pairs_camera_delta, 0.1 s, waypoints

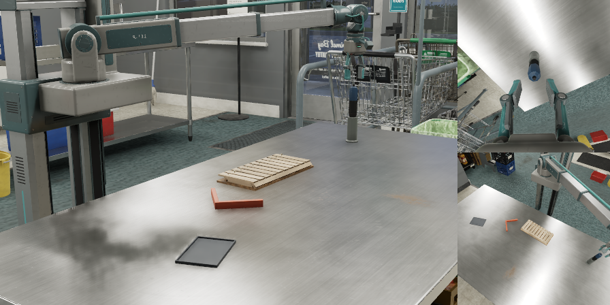R 473 -290 2409, 2 97 24, -92 12 -38, 46. Base. Camera 578, -1 -97 -25

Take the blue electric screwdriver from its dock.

position x=+0 y=+14 z=+4 rotation rx=+0.4 ry=-4.8 rz=-1.0 | base forward=+0 left=+1 turn_left=+0.0
